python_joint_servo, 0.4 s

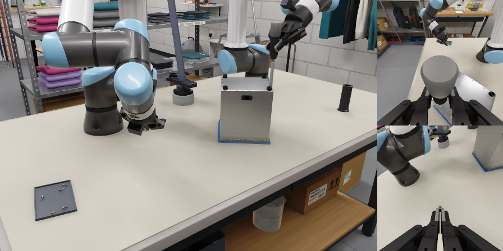R joints -28 17 102 70 86 22, 445 -451 151, -63 41 -66, 69 68 -24, 2. L joints 10 1 111 125 36 -73, 498 13 334, 0 -82 -57, -100 0 -1, 29. Camera 1220 -866 521, -74 54 -39, 59 81 0
right.servo_j([-0.484, 0.295, 1.773, 1.230, 1.499, 0.383])
right.gripper.move(0.002)
left.servo_j([0.168, 0.009, 1.931, 2.181, 0.632, -1.280])
left.gripper.move(0.029)

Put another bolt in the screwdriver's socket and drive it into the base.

right.servo_j([-0.346, 0.436, 1.622, 0.957, 1.448, 0.276])
right.gripper.move(0.000)
left.servo_j([0.169, 0.013, 1.932, 2.180, 0.631, -1.281])
left.gripper.move(0.019)
